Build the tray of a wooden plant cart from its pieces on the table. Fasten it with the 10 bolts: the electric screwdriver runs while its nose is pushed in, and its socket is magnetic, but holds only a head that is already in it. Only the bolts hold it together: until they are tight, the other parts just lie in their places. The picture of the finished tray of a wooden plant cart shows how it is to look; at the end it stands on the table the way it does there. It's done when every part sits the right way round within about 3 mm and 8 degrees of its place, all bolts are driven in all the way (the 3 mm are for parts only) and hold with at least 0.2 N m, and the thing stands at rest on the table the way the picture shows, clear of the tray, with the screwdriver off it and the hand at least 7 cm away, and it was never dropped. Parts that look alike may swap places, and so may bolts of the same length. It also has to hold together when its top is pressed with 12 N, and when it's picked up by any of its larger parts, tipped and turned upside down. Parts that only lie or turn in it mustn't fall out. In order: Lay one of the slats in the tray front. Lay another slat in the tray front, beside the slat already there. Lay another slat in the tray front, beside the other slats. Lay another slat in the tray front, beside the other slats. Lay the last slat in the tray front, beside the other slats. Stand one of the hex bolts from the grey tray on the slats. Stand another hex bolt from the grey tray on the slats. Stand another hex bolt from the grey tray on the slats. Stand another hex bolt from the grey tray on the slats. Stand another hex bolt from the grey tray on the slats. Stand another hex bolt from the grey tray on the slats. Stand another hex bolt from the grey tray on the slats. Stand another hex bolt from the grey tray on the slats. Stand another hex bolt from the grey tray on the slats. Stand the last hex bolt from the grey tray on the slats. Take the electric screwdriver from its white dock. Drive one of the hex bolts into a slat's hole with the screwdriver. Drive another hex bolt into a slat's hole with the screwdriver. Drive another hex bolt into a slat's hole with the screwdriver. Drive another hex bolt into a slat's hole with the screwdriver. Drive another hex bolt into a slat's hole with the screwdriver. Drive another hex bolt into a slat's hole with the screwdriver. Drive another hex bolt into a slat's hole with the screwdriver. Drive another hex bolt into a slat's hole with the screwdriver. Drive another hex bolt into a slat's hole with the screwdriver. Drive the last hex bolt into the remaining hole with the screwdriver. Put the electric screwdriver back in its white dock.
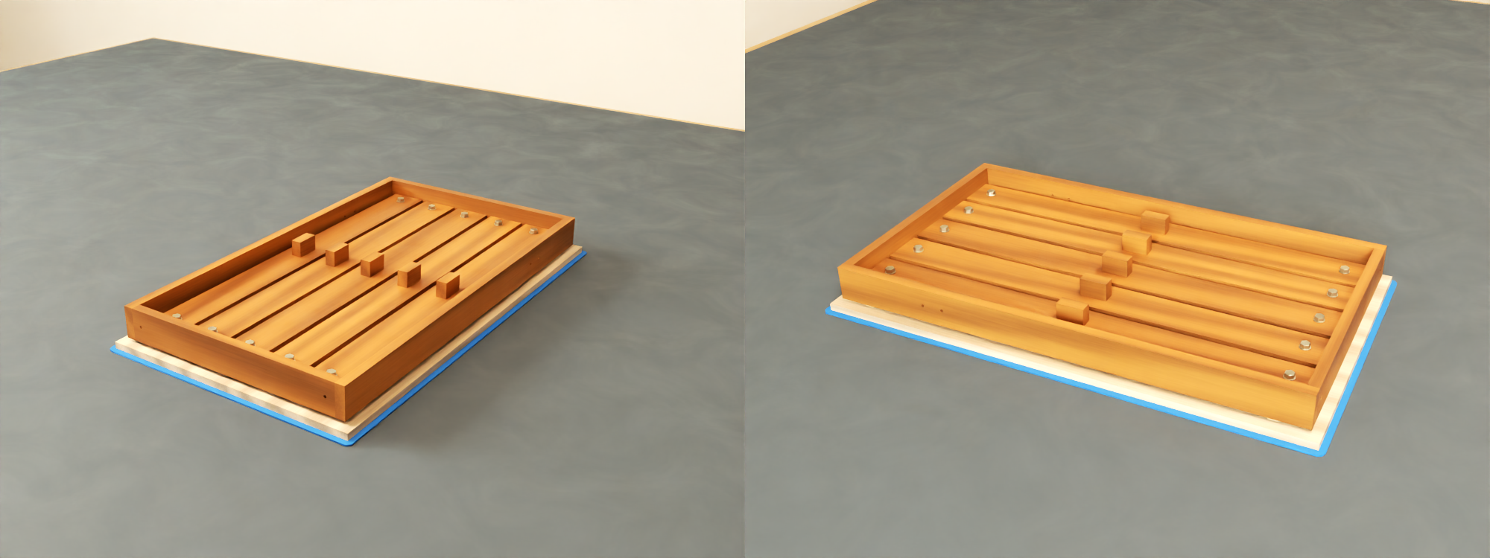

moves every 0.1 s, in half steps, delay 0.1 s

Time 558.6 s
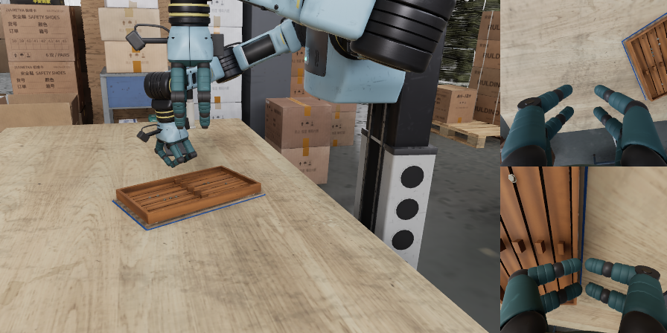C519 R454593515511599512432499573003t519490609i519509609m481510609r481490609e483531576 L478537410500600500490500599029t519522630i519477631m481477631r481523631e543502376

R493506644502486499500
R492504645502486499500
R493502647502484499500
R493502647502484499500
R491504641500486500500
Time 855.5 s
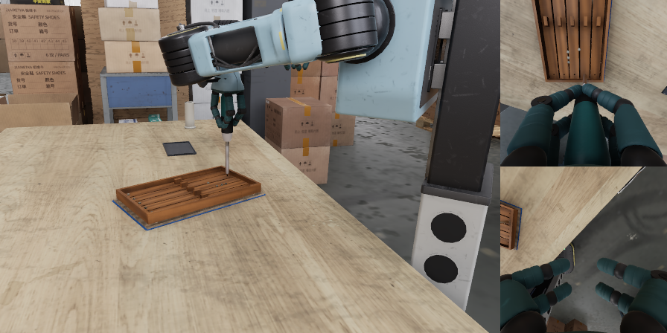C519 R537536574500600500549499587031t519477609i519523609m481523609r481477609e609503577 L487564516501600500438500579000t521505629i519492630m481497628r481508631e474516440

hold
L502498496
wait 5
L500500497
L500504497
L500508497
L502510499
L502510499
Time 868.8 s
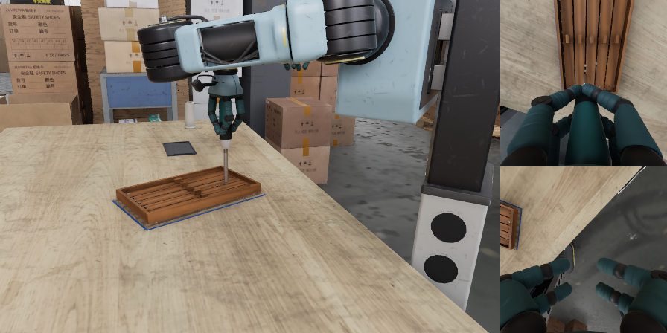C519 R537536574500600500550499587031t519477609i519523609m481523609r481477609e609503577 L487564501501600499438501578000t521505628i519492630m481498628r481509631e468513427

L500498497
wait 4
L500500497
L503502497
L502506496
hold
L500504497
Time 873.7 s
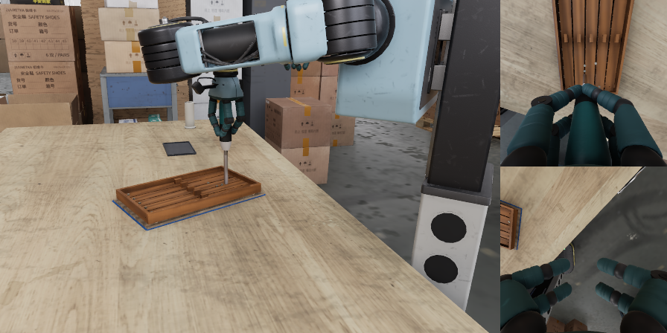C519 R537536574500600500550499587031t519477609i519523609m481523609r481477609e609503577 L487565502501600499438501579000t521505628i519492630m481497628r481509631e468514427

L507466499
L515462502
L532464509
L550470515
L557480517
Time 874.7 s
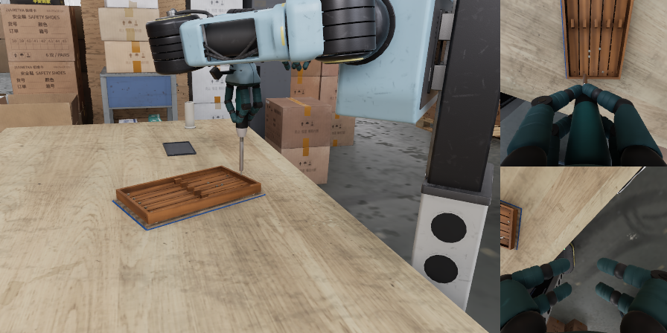C519 R537536574500600500550499587031t519477609i519523609m481523609r481477609e609503577 L497557505501600499438501579000t521505628i519492630m481498628r481509631e470511433

hold
hold
hold
hold
hold
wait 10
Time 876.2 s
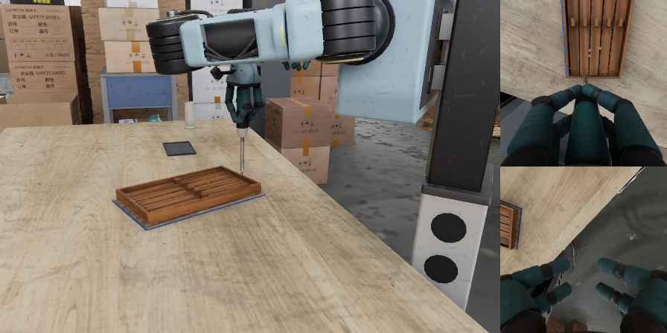C519 R537536574500600500550499587031t519477609i519523609m481523609r481477609e609503577 L497557505501600500438501579000t521505628i519492630m481498628r481509631e470511434

hold
hold
hold
hold
hold
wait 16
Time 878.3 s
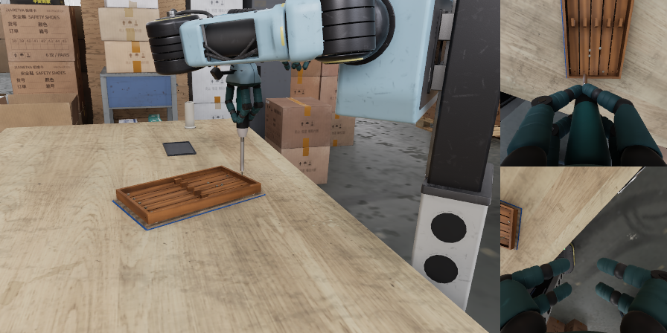C519 R537536574500600500550499587031t519477609i519523609m481523609r481477609e609503577 L497557505501600500438501579000t521505628i519492630m481498628r481509631e470511434

hold
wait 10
L500500494
L499506490
L499512487501500502500
L498516489
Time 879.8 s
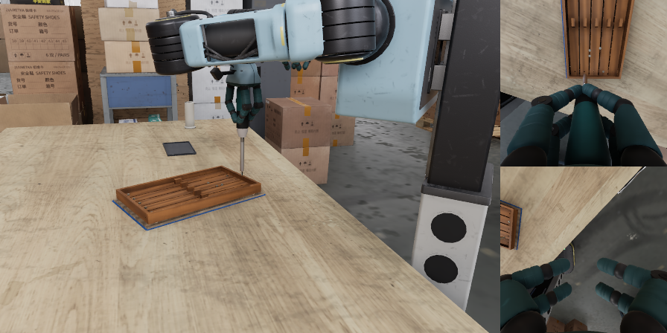C519 R537536574500600500550499587031t519477609i519523609m481523609r481477609e609503577 L497558505501600500438501579000t521505628i519492630m481498628r481509631e470511433

L499516493
L502514496
L503510497
L502506496
L500504497
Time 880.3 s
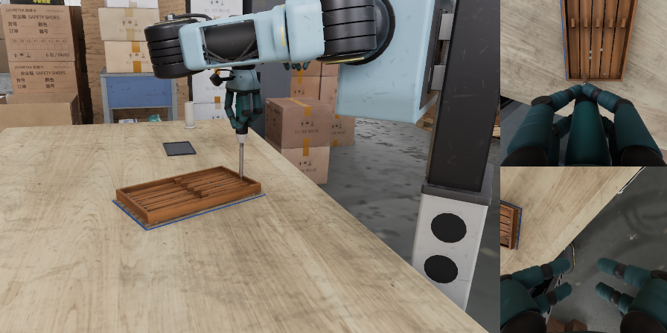C519 R537536574500600500549499587031t519477609i519523609m481523609r481477609e609503577 L497561504500600500438500579000t521505628i519492630m481498628r481509631e469512432

hold
hold
hold
hold
L502496496
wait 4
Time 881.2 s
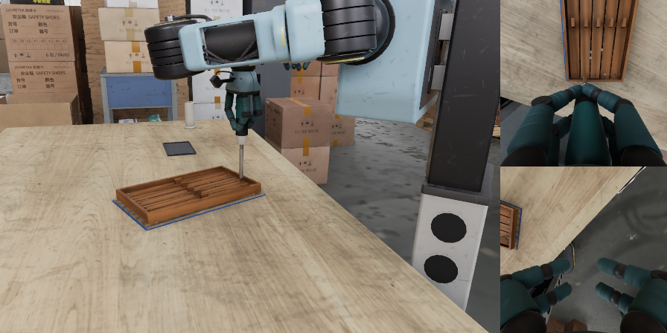C519 R537536574500600500550499587031t519477609i519523609m481523609r481477609e609503577 L497562504500600500438500579000t521505628i519492630m481498628r481509631e469513432

hold
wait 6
L502498499
hold
L503498500
hold
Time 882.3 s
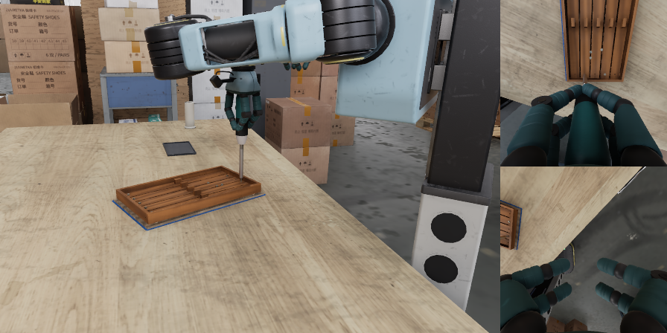C519 R537536574500600500550499587031t519477609i519523609m481523609r481477609e609503577 L497562504500600500438500579000t521505628i519492630m481498628r481509631e469513432

hold
L500496497
hold
hold
hold
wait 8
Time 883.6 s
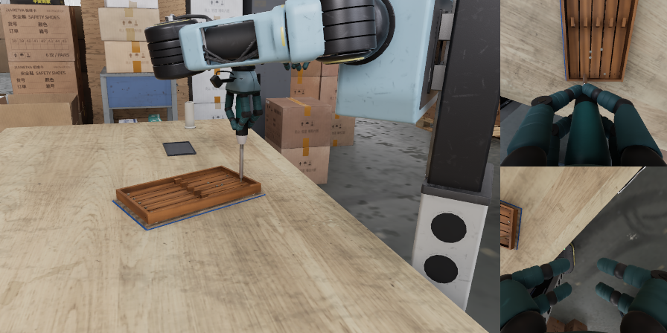C519 R537536574500600500550499587031t519477609i519523609m481523609r481477609e609503577 L497562504500600500438500579000t521505628i519492630m481498628r481509631e469513432

L502500499
L502504499
L503508497
L502510496
L502510496
hold
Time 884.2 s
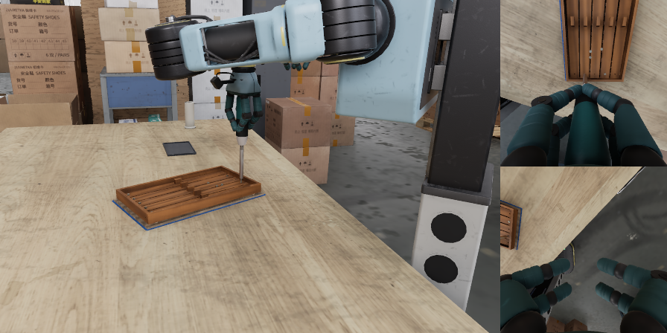C519 R537536574500600500550499587031t519477609i519523609m481523609r481477609e609503577 L497562504500600500438500579000t521505628i519492630m481498628r481509631e470513432

hold
hold
hold
hold
hold
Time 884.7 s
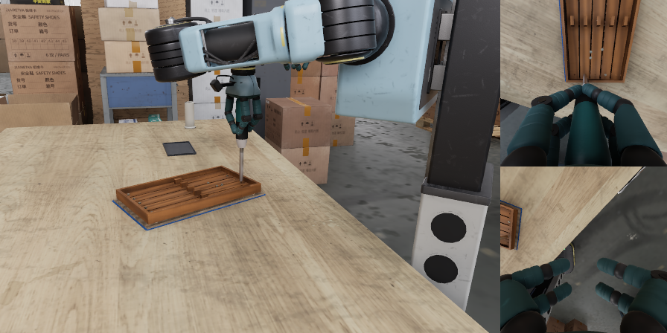C519 R536536574501600500549499587031t519477609i519523609m481523609r481477609e609503577 L497564504500600500438500579000t521505628i519492630m481498628r481509631e470514432

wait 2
L500500497
L500504497
L500508497
L502512499
L502512499
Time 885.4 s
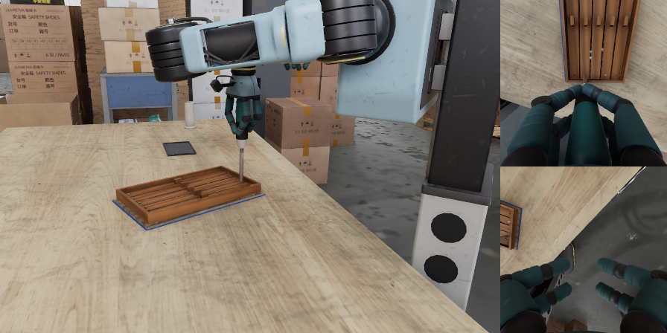C519 R537536574500600500549499587031t519477609i519523609m481523609r481477609e609503577 L497564504500600500438500579000t521505628i519492630m481498628r481509631e470514432

hold
L500506497
hold
hold
L500506497
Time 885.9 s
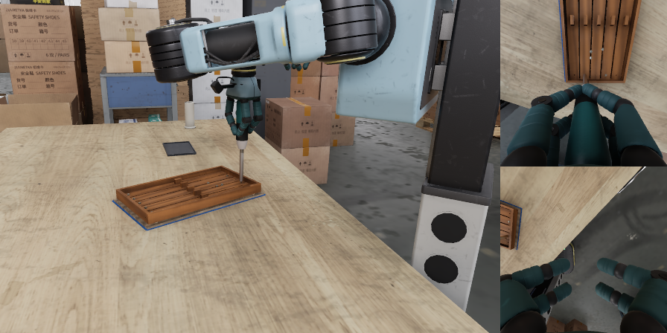C519 R537536574500600500550499587031t519477609i519523609m481523609r481477609e609503577 L497565504500600500438500579000t521505628i519492630m481498628r481509631e470514432

L500508497
hold
hold
hold
hold
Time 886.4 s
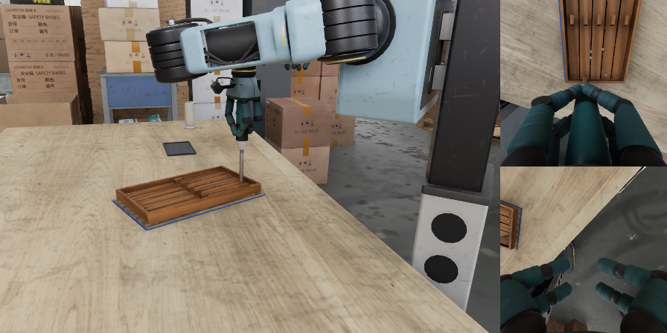C519 R537536574500600500549499587031t519477609i519523609m481523609r481477609e609503577 L497565504500600500438500579000t521505628i519492630m481498628r481509631e470514432

hold
L500508497
hold
hold
hold
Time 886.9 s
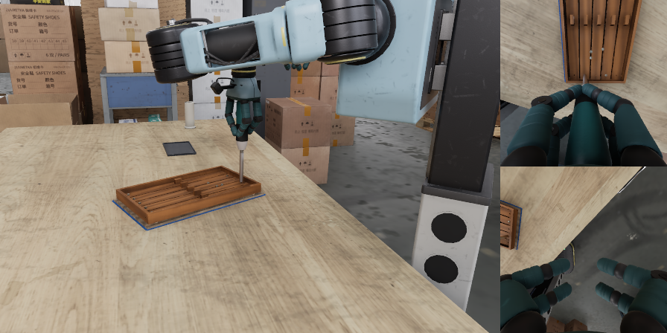C519 R537536574500600500549499587031t519477609i519523609m481523609r481477609e609503577 L497565504500600500438500579000t521505628i519492630m481498628r481509631e470514432

hold
hold
hold
L500508497
hold
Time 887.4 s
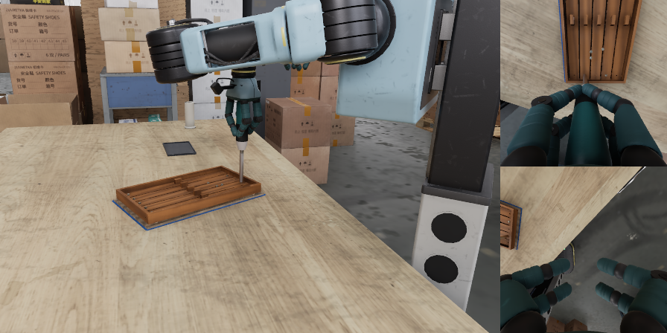C519 R537536574500600500550499587031t519477609i519523609m481523609r481477609e609503577 L497566504500600500438500579000t521505628i519492630m481498628r481509631e470515432

hold
hold
hold
hold
hold
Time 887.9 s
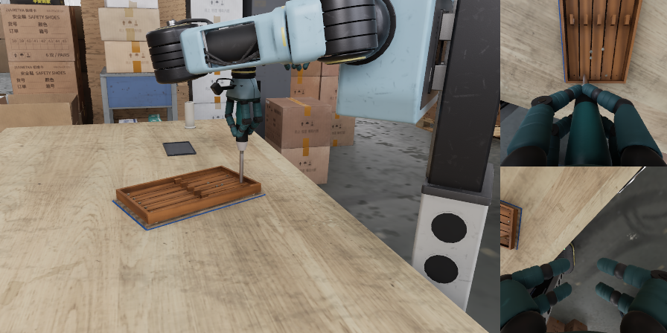C519 R537536574500600500550499587031t519477609i519523609m481523609r481477609e609503577 L497566504500600500438500579000t521505628i519492630m481498628r481509631e470515432

hold
L500508497
hold
hold
hold
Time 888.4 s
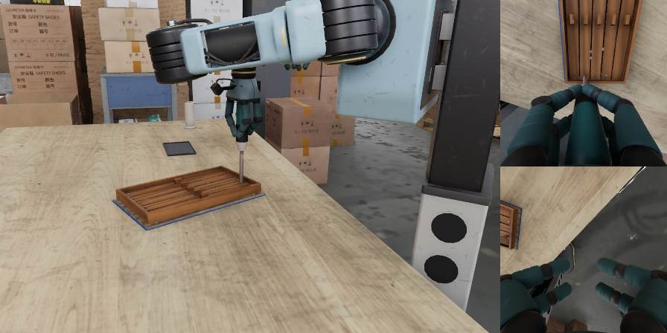C519 R537536574500600500550499587031t519477609i519523609m481523609r481477609e609503577 L497566504500600500438500579000t521505628i519492630m481498628r481509631e470515432

hold
hold
hold
hold
L500508497
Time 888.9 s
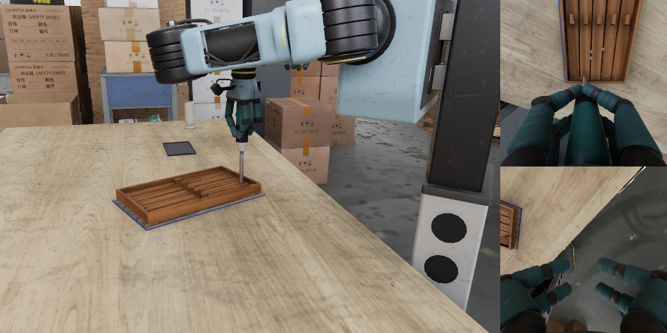C519 R537536574500600500550499587031t519477609i519523609m481523609r481477609e609503577 L497566504500600500438500579000t521505628i519492630m481498628r481509631e470515432

hold
hold
hold
hold
L500506497502500499500r500479490
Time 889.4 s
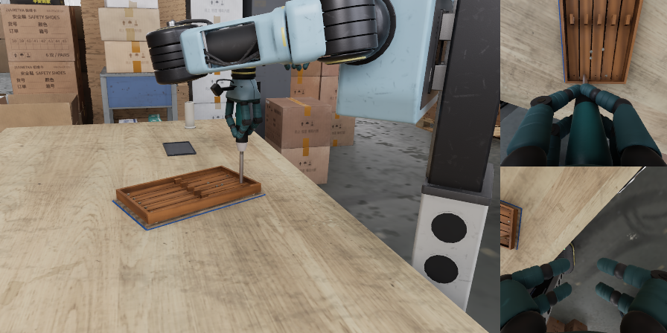C519 R537536574500600500549499587031t519477609i519523609m481523609r481477609e609503577 L497566504500600500438500578000t522502627i519491630m481500627r481511632e470515432

Lt497497499i500518492
hold
Li500518492m500509495
Lr500479490
Lt497495498i500518491
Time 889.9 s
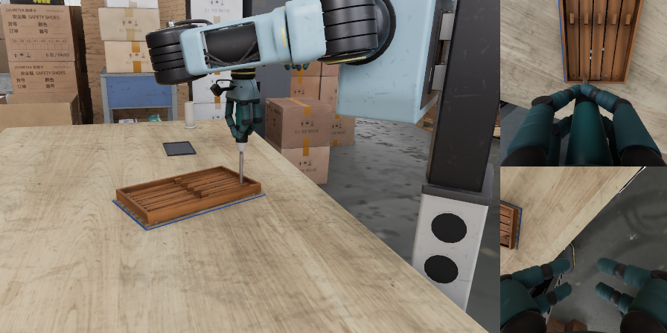C519 R537536574500600500550499587031t519477609i519523609m481523609r481477609e609503577 L497566504501600501437500578000t522503628i519492631m481500627r481510632e470515432

hold
Lm500510495
hold
L503500497
L503496497
L502490499
L502486499
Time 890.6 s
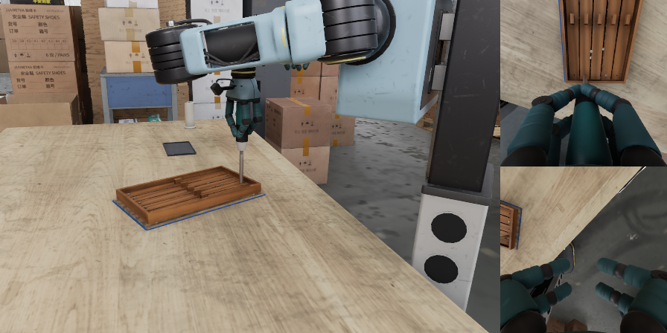C519 R537536574500600500550499587031t519477609i519523609m481523609r481477609e609503577 L497566504501600500438500578000t522503628i519492631m481500628r481510632e470515432

L500484497r500478489
L500482497i500519491
Lt497494497
L503486497m500511494
hold
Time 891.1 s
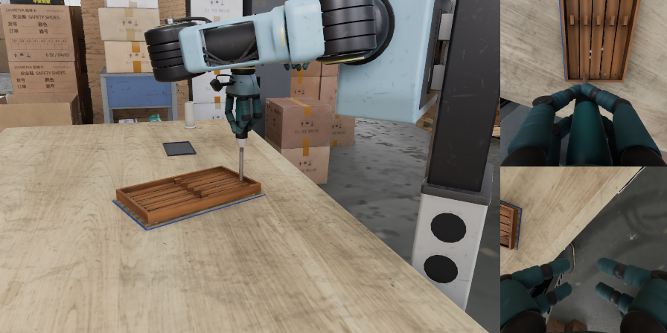C519 R537536574500600500549499587031t519477609i519523609m481523609r481477609e609503577 L497563504501600500438500578000t522503629i519492631m481499628r481509632e469514432

hold
hold
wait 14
L500496497
L500490497
L499482496
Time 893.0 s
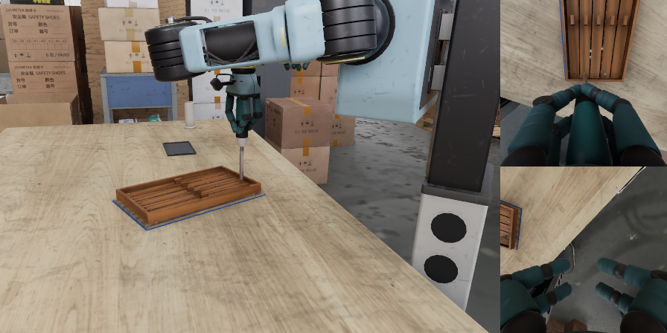C519 R537536574500600500550499587031t519477609i519523609m481523609r481477609e609503577 L497563504501600501438500578000t522503629i519492631m481499628r481509632e470514432

L488472492
L475466487
L456468480
L444476475
L444486475
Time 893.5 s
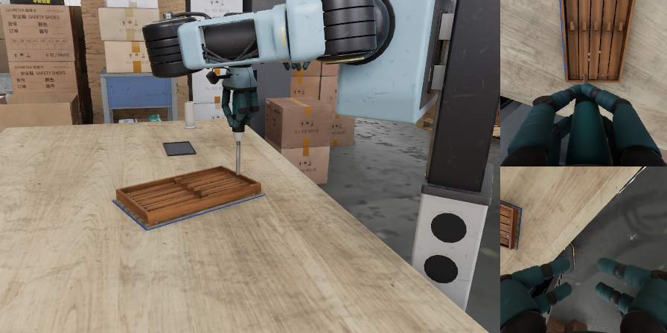C519 R537536574500600500550499587031t519477609i519523609m481523609r481477609e609503577 L494559503501600501438500578000t522503629i519492631m481499628r481509632e469511430

L452492478
L471496485
hold
hold
hold
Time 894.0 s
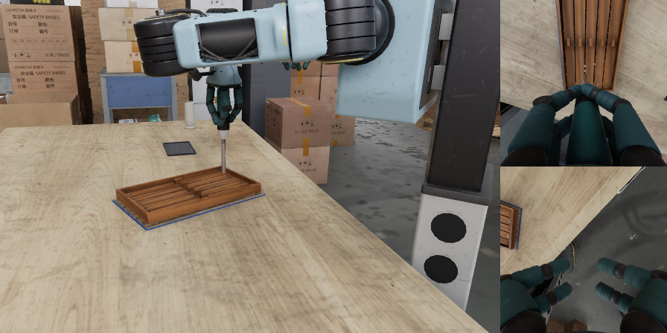C519 R537536574500600500550499587031t519477609i519523609m481523609r481477609e609503577 L485557500501600501438500578000t522503629i519492631m481499628r481509632e467511425

hold
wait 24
L499500496
L495508494
L493516492499500498500
L496522493
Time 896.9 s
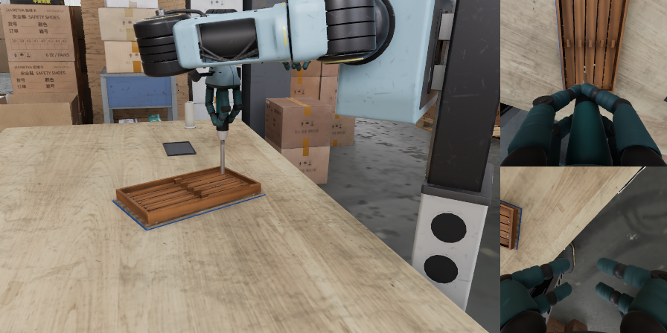C519 R537536574500600500550499587031t519477609i519523609m481523609r481477609e609503577 L485558500501600501438500578000t522503629i519492631m481499628r481509632e467511425

L499524496
L502522496
L502518496
L502514496
L500508497
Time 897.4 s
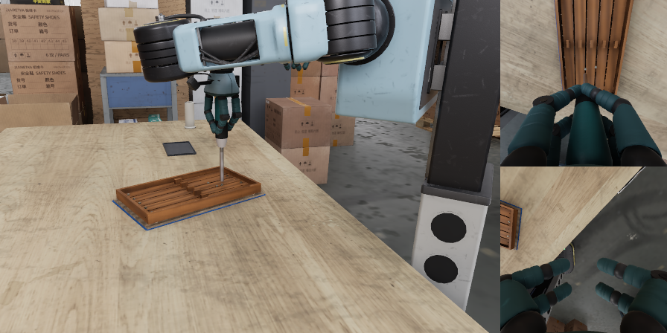C519 R537536574500600500549499587031t519477609i519523609m481523609r481477609e609503577 L484563499502600500438501578000t522503629i519492631m481499628r481509632e467513424

L500504497
hold
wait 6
L502500499
L502502499
L502504499
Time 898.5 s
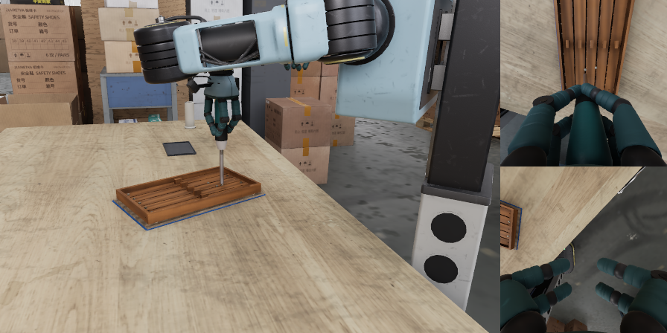C519 R537536574500600500550499587031t519477609i519523609m481523609r481477609e609503577 L484564499502600500438501578000t522503629i519492631m481499628r481509632e467513424

L502504496
L502504496
hold
hold
hold
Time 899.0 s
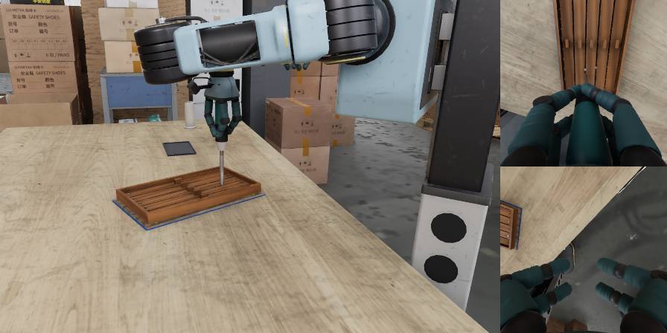C519 R537536574500600500550499587031t519477609i519523609m481523609r481477609e609503577 L484565499501600500438501578000t522503629i519493631m481499628r481509632e467514424

hold
hold
hold
hold
L500500497500502500500
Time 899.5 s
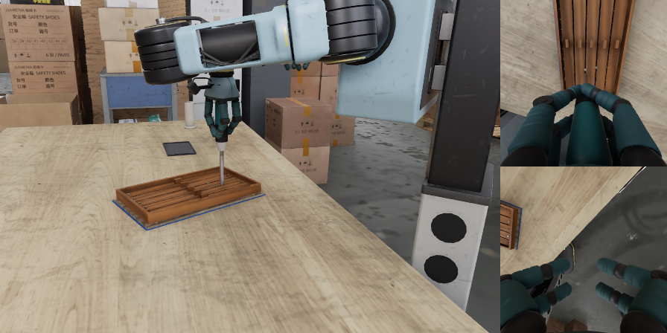C519 R537536574500600500550499587031t519477609i519523609m481523609r481477609e609503577 L484565499501600500438501578000t522503629i519493631m481499628r481509632e467514424

L500502497500514500500
L500502497500532500500
L499502496500558500500
L499502496500582500500
L497502497500600500500
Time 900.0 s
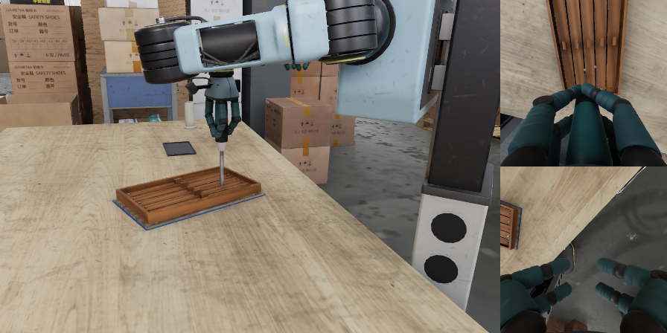C519 R537536574500600500550499587031t519477609i519523609m481523609r481477609e609503577 L484565499501600500449501586000t522503629i519492631m481499628r481509632e467514424

L497500497500610500500
L497500497500610500500
L497498497502602499500
L497498497503582500500
L499498498503560500500
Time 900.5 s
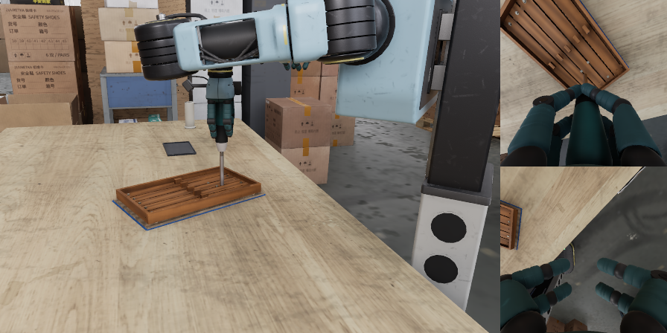C519 R537536574500600500549499587031t519477609i519523609m481523609r481477609e609503577 L484565499501600499515501599000t522503629i519493631m481499628r481509632e467512424

L500498497501520502500
L503498497500480500500
L503498497500438500500
L506498498500406500500
L506498498500384500500
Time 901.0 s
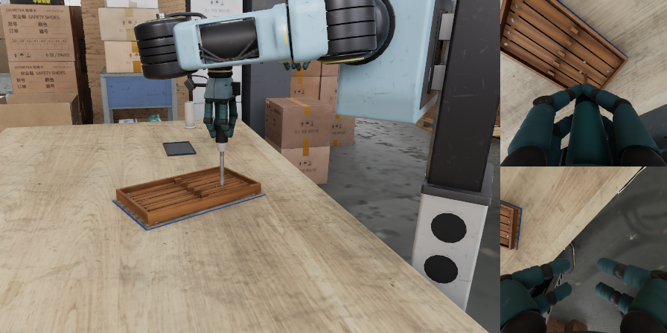C519 R537536574500600500550499587031t519477609i519523609m481523609r481477609e609503577 L484565499501600499526501596000t522503629i519493631m481499628r481509632e467512424

L506498498500376500500
L504498499501384502500
L504498499501400502500
L503498497500430500500
L502498499500460500500
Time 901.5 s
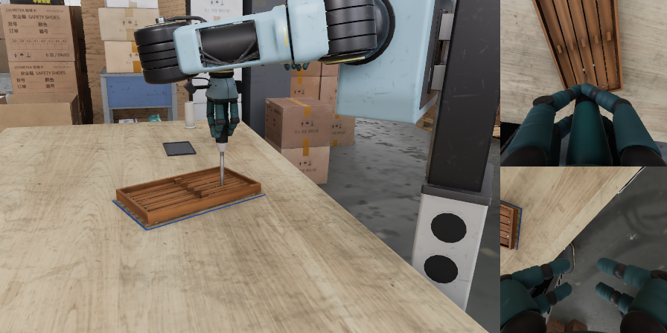C519 R537536574500600500549499587031t519477609i519523609m481523609r481477609e609503577 L484565499501600500453500588000t522503629i519493631m481499628r481509632e467514424

hold
hold
hold
hold
hold
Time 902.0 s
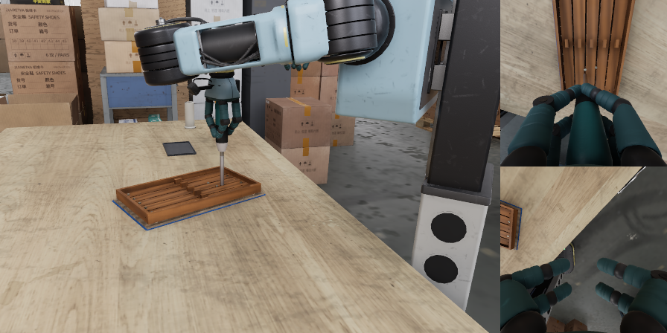C519 R537536574500600500550499587031t519477609i519523609m481523609r481477609e609503577 L484565499501600500438501578000t522503629i519493631m481499628r481509632e467514424

hold
hold
L500494497
L500488497
L499478496
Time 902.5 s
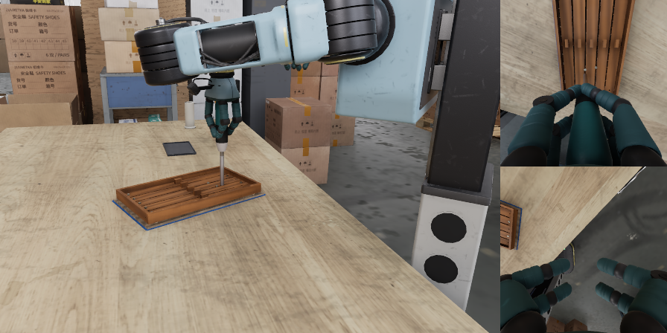C519 R537536574500600500550499587031t519477609i519523609m481523609r481477609e609503577 L484565499501600500438501579000t522503629i519493631m481499628r481509632e467514424

L500468497
L507462508
L516458521
L529466539
L538476552
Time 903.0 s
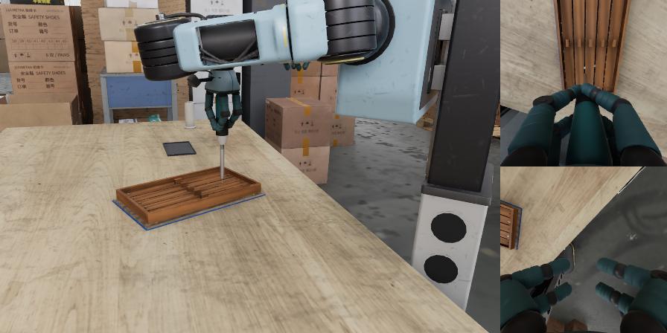C519 R537536574500600501550499587031t519477609i519523609m481523609r481477609e609503577 L485560500501600500438501579000t522503629i519493631m481499628r481509632e467512425

L540486552
L535492543
L524494527
hold
L505496503
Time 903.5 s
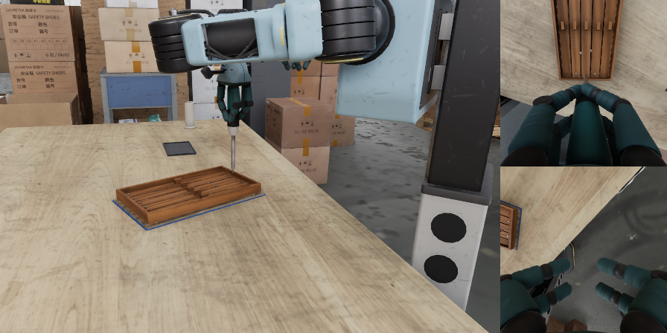C519 R537536574500600500550499587031t519477609i519523609m481523609r481477609e609503577 L492557510501600500438501579000t522503629i519493631m481499628r481509632e471510436

hold
hold
hold
hold
hold
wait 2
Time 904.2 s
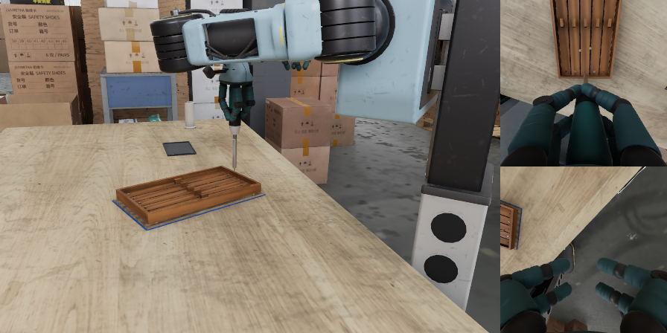C519 R537536574500600500550499587031t519477609i519523609m481523609r481477609e609503577 L492557510501600500438501579000t522503629i519493631m481499628r481509632e471510436

hold
hold
hold
hold
hold
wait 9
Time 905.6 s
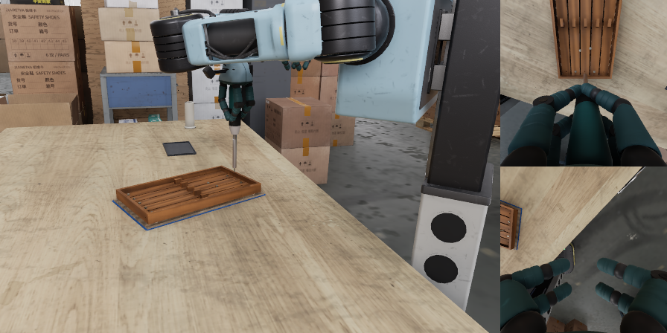C519 R537536574500600500550499587031t519477609i519523609m481523609r481477609e609503577 L492557510501600500438501579000t522503629i519493631m481499628r481509632e471510436

hold
hold
hold
hold
hold
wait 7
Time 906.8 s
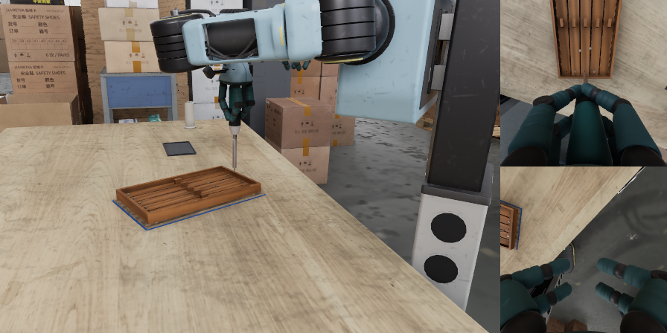C519 R537536574500600500550499587031t519477609i519523609m481523609r481477609e609503577 L492557510501600500438501579000t522503629i519493631m481499628r481509632e471510436

hold
hold
hold
hold
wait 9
L499502496
